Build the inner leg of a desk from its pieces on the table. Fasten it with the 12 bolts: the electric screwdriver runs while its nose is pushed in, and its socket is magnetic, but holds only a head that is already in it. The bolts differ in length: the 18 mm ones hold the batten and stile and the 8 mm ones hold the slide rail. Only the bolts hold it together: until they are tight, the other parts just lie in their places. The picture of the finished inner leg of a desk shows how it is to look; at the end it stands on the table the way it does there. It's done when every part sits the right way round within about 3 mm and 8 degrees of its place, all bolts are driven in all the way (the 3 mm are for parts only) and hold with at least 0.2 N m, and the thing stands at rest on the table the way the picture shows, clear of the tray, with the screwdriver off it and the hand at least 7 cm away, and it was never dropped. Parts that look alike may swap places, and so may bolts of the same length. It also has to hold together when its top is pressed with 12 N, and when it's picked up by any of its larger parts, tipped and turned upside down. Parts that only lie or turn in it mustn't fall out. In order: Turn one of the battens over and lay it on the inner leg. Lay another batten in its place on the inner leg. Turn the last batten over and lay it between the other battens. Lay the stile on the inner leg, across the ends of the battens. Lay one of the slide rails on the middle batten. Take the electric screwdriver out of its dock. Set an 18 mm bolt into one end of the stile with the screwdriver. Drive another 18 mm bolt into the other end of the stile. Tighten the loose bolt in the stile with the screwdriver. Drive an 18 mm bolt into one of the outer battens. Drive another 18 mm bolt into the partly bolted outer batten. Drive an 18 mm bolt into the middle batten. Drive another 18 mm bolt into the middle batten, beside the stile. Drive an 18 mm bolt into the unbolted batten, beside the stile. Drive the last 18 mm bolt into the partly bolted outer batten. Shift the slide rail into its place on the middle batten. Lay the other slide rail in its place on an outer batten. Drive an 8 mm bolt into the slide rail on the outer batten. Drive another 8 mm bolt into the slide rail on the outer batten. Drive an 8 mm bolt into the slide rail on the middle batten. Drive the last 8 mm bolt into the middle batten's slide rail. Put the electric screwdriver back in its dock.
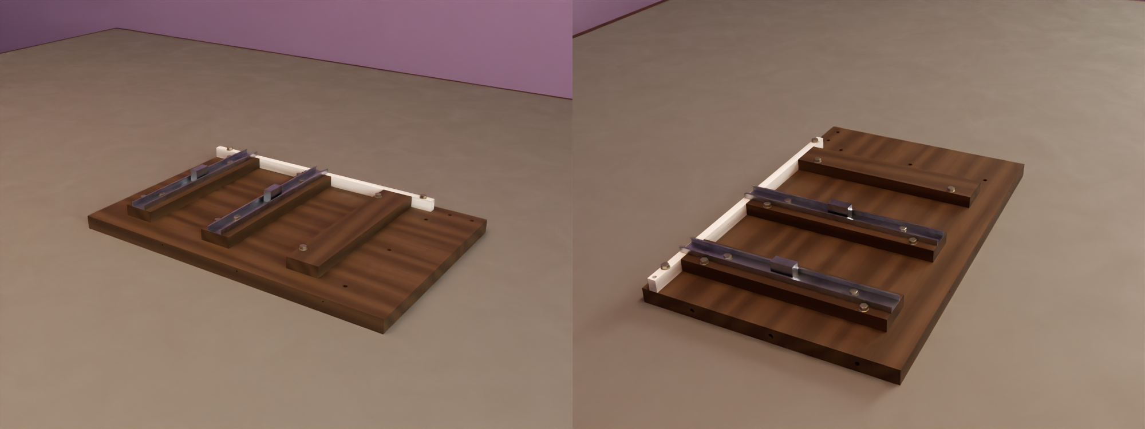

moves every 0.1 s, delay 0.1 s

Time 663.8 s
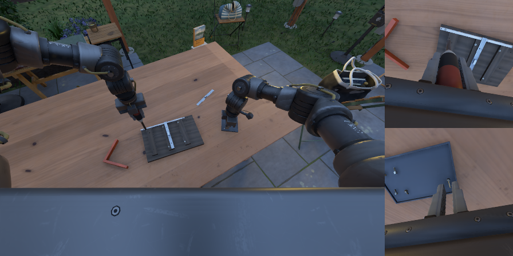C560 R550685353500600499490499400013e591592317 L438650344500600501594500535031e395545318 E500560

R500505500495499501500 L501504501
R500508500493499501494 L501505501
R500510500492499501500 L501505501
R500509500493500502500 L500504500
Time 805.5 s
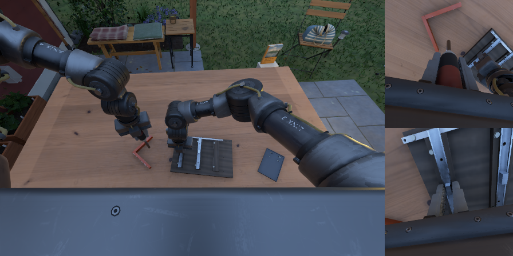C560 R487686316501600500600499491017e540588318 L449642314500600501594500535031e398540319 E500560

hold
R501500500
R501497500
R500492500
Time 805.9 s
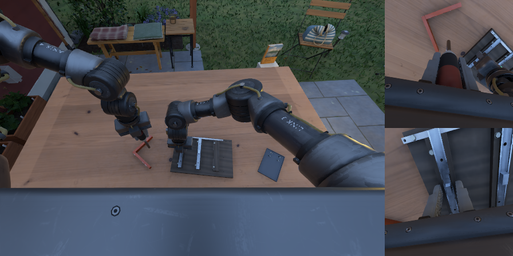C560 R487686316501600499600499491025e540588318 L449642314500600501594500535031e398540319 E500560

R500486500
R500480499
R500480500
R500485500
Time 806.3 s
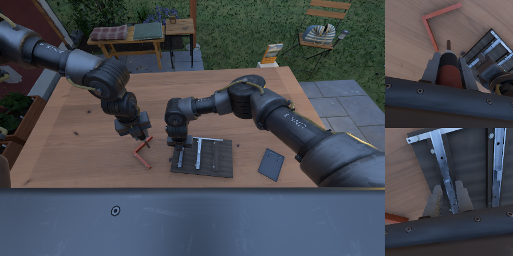C560 R487680316500600500600500491025e541585320 L449642314500600501594500535031e398540319 E500560

R500491500
hold
hold
hold
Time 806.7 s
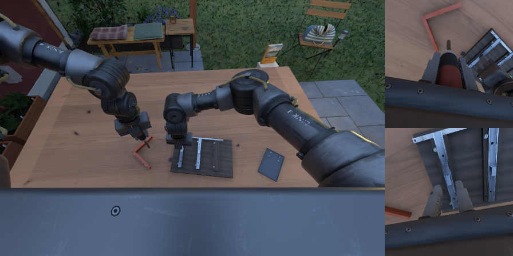C560 R487676316501600500600499491025e542582321 L449642314500600501594500535031e398540319 E500560

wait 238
R503500499500502500500
R511500499500506500500
R519500499500510500503e518499505
R526500500500513500500e522493507
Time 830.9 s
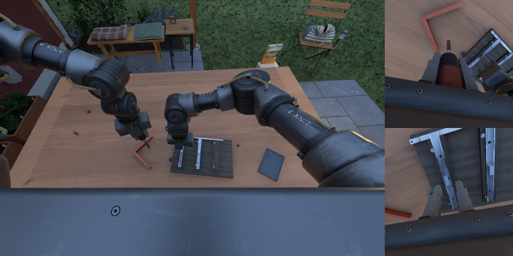C560 R489676316501600499599499487025e544583321 L449642314500600501594500535031e399540319 E500560

R532500500500516500497
R540501499500521500500
R547502497500524500497e547503504
R550501498500525500500
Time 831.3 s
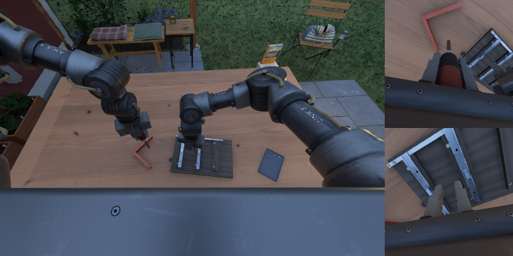C560 R503677316501600500593499463022e557582324 L449642314500600501594500535031e399540319 E500560

R550500498500525500500
R549500497500525500500
R548501497500525500500
R548502497500525500500
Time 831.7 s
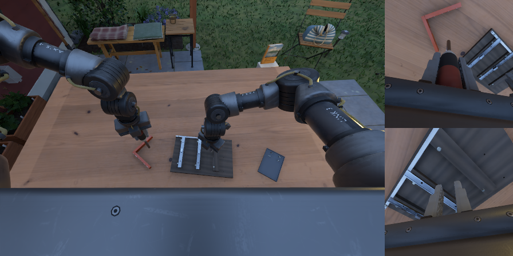C560 R524677315500600500573500431021e579583323 L449641314500600501594500535031e398540319 E500560

R550502498500525499497
R550502498500525499507
R549501498500525500505e548494482
R549502498500525500500
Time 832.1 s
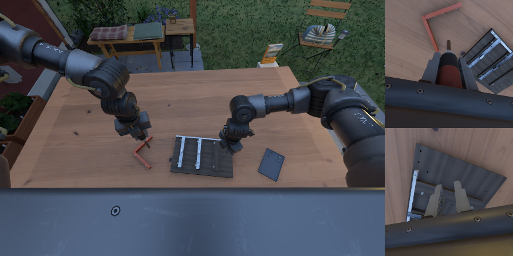C560 R545677314501600500542500409018e600584317 L449641314500600501594500535031e398540319 E500560

R550502498500526500500
R548502497500525500500
R548501497500525500500
R547501497500525500500
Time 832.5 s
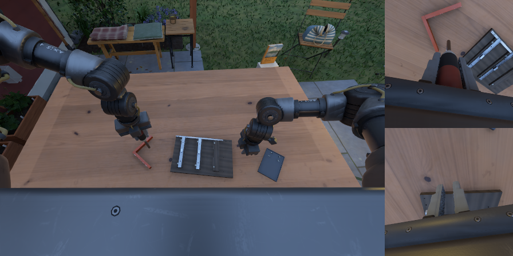C560 R567678314501600500505500400016e620582307 L449642314500600501594500535031e398540319 E500560

R549501498500525500497
R549500498500525500500e534488469
R548501498500524500500
R540508498500520500500
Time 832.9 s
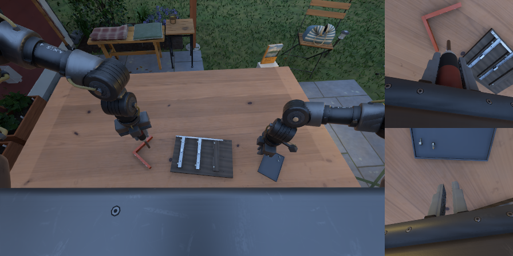C560 R588679313500600500467500406013e636578294 L449642314500600501594500535031e398540319 E500560

R530514498500515500500
R516515499500508500500
R505512499500502500503
hold
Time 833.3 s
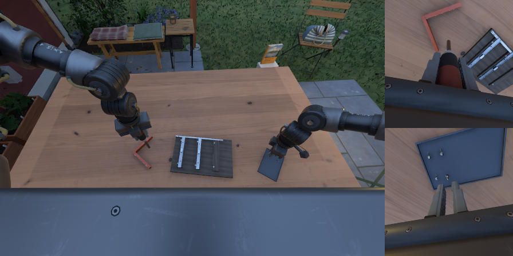C560 R601684312500600499447500415013e642578286 L449642314500600501594500535031e398540319 E500560

R499501500501500500497
hold
R500500499500500500500
hold
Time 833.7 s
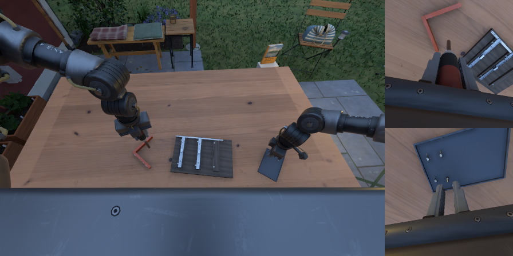C560 R601685312500600500447500415013e642579285 L449642314500600501594500535031e398540319 E500560

hold
hold
hold
hold
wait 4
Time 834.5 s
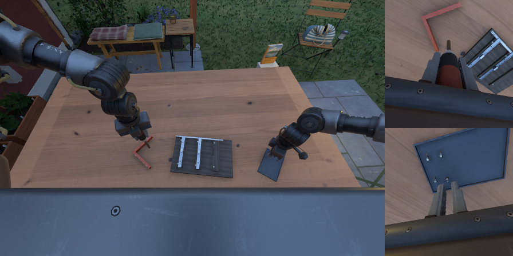C560 R601685312500600500447500415012e642579285 L449642314500600501594500535031e398540319 E500560

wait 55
R499501500500500500496
R499504501
R499508502
R499512501
R499513500
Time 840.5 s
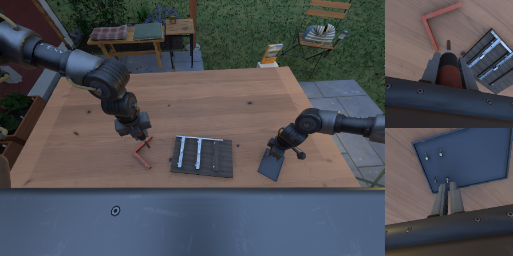C560 R600688313500600500447500415007e641580286 L449642314500600501594500535031e398540319 E500560

R500509500
R500505500
R500503500
R500501500
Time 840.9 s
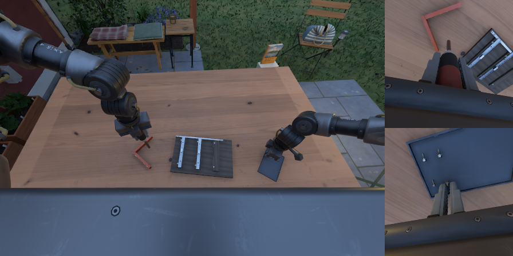C560 R600691313500600500447500415007e640583286 L449642314500600501594500535031e398540319 E500560

hold
R500501500500500500497
hold
hold
hold
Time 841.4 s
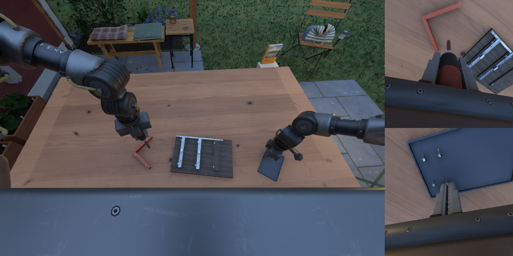C560 R600691313500600500447500415002e640583286 L449642314500600501594500535031e398540319 E500560

hold
R500501500500500500497
hold
hold
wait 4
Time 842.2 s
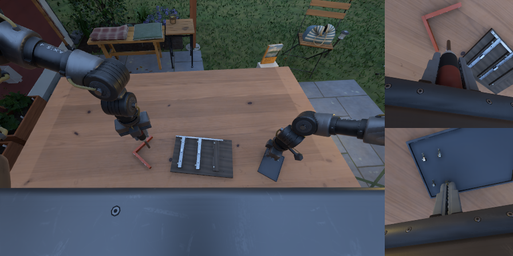C560 R600691313500600500447500415002e640583287 L449642314500600501594500535031e398540319 E500560

hold
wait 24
R500500500 L501499500
R500495500 L505498500
R499488500500499501500 L511496501
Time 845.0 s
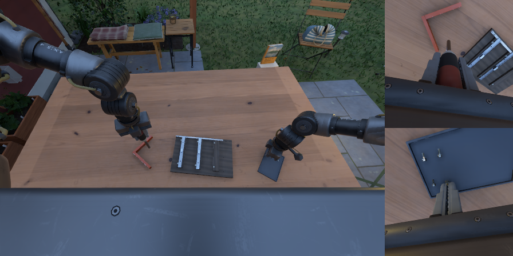C560 R600691313500600500447500415002e640583286 L449642314500600501594500535031e398540319 E500560

R494479500501493503500e506486500 L521494503
R487473502501486505500 L531492505
R481474503502480507500 L540491506
R476478504503476509500 L546490508
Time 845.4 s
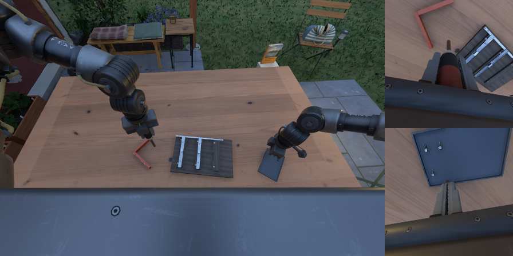C560 R597682313496600501456499410002e642577286 L458639316500600501594500535031e407538322 E500560

R474482503504474510500 L549489508e548491509
R475484503506473510500 L549488508
R474485502507473510500 L548489507
R473486501508473510500 L547491506
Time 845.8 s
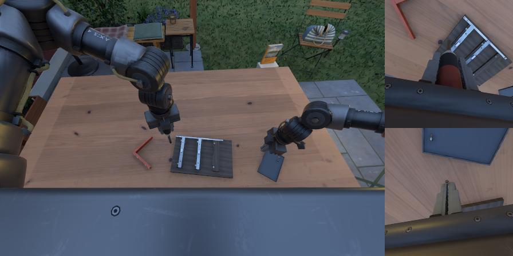C560 R586675315482598503492501400002e643574285 L478636319499600501594500535031e426536326 E500560

R473488502509474509500 L543491507
R474490502510475509500 L538493507
R473490502511475509500 L524499505e523499498
R473491502512475509500 L508507502
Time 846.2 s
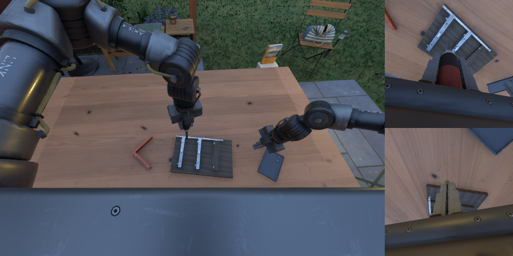C560 R575670315467594505530516406002e644574284 L497633322499600501594500535031e443535326 E500560

R473492503513475508500 L500506500
R473493503514475508500 L498502499
R473494503515476508500
R475494502516477509500e498504502
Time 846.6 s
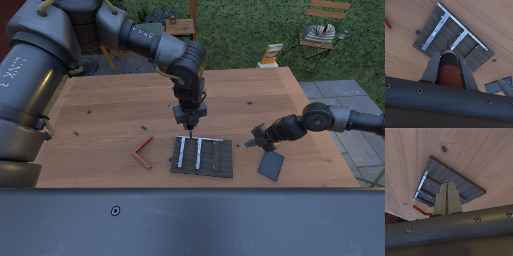C560 R564667317453588507559537428002e644576284 L499635323500600501594500535031e446536326 E500560

R476494502517477509500
R475494503518478508500 L500499500
R474495503519479507500
R474495502519480507500
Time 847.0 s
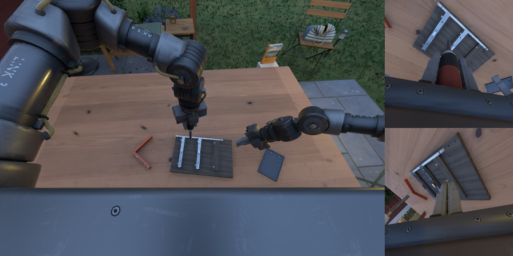C560 R552664318440579509572559464002e642577285 L499634323500600501594500535031e445536326 E500560

R474495502520480507500
R475496503521481507500
R475498502521482507500
R475498502522483507500
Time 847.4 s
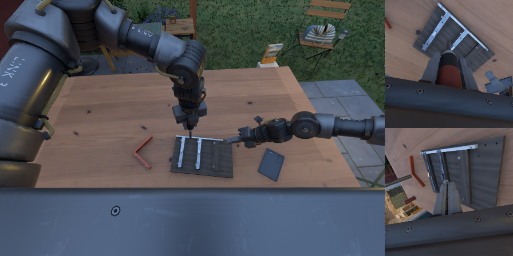C560 R541662319429569511570571505002e640582287 L499634323500600501594500535031e446536326 E500560

R475497502523483507500
R475497502524484507500
R475499503524485507500e488513506
R474501502525486507500
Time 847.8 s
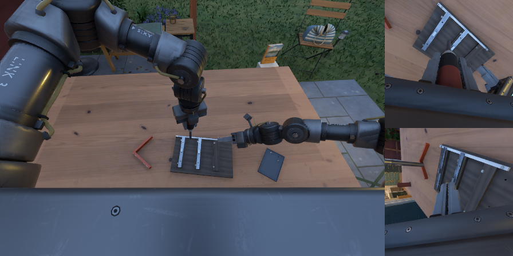C560 R531661320419557513556569545002e636588288 L499634323500600501594500535031e446536326 E500560

R475502503525487506500
R476504502526488506500
R476505503526489506500
R476506502526490506500
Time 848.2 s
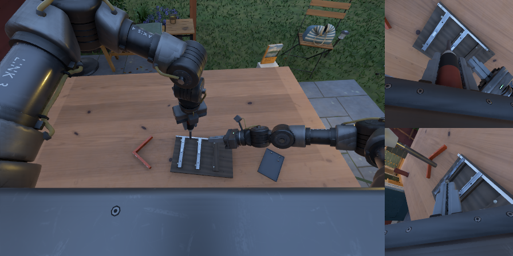C560 R520662321411543514537550578002e629596290 L499634323500600501594500535031e446536326 E500560

R475506503527491506500
R473508503527492506500
R472509502524494505500
R472510502520496504500
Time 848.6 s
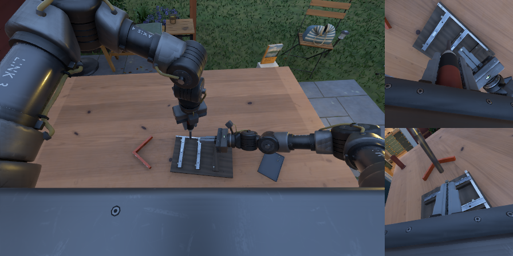C560 R508665322405528515521518596002e620605292 L499634323500600501594500535031e446536326 E500560

R476509502512498502500
R483507502
R491503502501500500500
hold
